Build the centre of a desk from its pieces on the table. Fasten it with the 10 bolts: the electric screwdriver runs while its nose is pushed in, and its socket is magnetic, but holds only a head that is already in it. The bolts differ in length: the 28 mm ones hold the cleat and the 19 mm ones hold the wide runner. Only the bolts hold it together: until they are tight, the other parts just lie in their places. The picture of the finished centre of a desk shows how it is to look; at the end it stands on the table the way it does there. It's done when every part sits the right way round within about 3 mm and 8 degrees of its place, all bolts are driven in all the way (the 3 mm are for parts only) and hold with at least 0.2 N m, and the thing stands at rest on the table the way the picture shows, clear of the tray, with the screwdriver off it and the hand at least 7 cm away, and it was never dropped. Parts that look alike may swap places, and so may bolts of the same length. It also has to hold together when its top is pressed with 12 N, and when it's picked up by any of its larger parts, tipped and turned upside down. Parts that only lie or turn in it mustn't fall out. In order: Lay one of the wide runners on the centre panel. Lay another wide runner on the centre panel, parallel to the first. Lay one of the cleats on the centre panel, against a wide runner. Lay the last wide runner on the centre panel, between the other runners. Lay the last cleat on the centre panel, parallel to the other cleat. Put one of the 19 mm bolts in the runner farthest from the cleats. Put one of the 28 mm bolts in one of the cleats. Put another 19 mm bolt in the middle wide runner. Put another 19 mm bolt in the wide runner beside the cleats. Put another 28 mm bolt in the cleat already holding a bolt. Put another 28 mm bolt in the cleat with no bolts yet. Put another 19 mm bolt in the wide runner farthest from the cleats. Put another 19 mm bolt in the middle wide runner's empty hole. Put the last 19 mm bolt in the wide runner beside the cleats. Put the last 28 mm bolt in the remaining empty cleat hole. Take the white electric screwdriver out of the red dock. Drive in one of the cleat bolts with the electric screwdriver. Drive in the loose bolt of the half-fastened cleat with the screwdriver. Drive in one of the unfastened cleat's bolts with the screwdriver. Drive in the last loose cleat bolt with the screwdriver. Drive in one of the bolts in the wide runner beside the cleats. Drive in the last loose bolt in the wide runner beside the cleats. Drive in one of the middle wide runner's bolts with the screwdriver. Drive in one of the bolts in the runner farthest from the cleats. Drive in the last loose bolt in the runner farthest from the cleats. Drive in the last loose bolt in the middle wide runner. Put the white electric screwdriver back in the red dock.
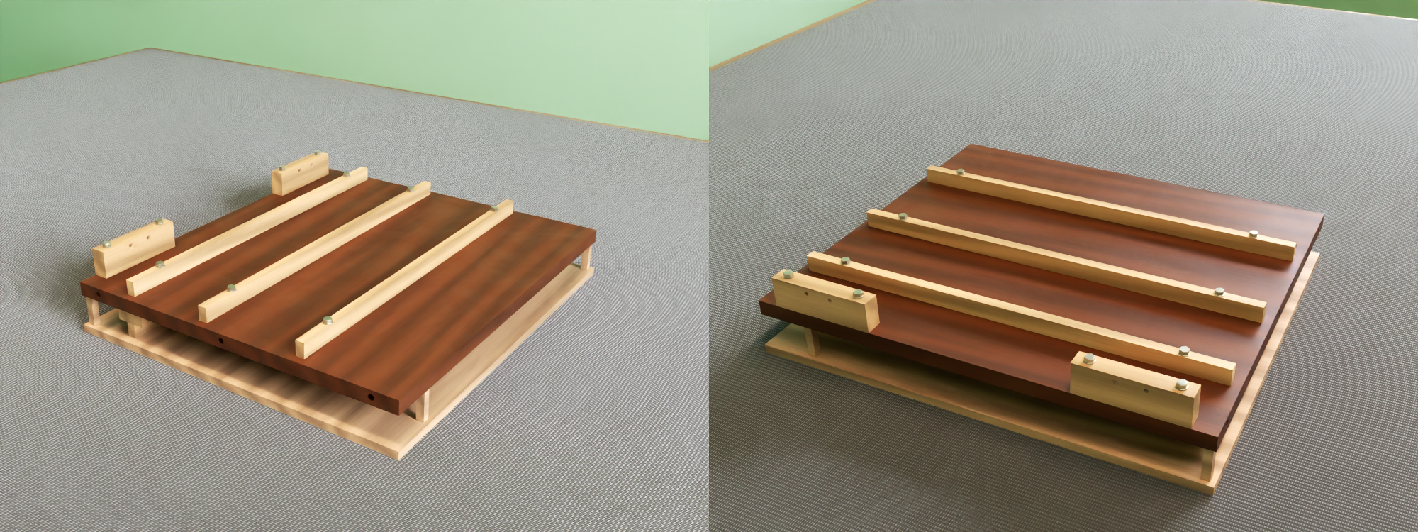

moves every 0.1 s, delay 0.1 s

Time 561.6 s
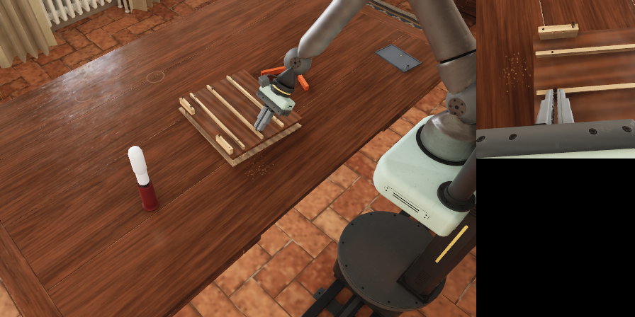C550 R520725469454583468442499581005e608610501

hold
hold
R500501500
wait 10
R500502500500500500514
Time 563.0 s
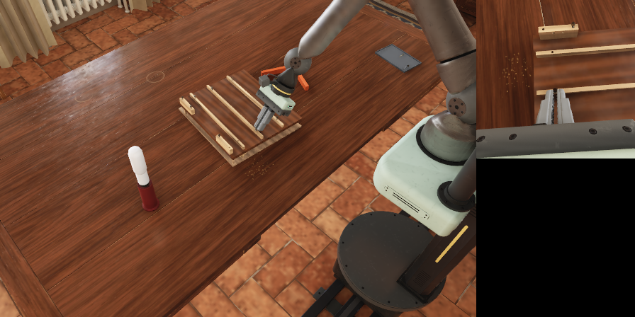C550 R520725469454583468442499581005e608611501

R500502500500500500506
hold
hold
R501498500
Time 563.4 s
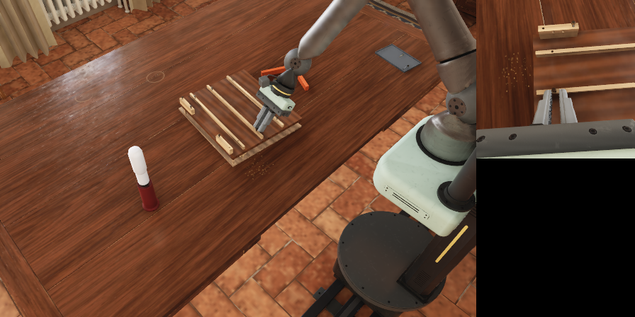C550 R520725469453583468442499581011e608611502

R501496501
R502494502
R503490502
R504485501
